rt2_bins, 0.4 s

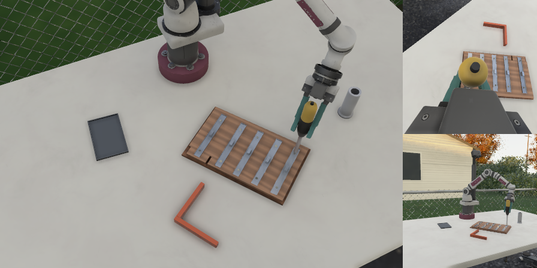R 479 136 156, 36 -50 -79, -82 -58 0, 32. Camera 942 -368 1071, -51 23 -83, 42 91 0

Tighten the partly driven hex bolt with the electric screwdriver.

0 128 128 122 128 128 128 255
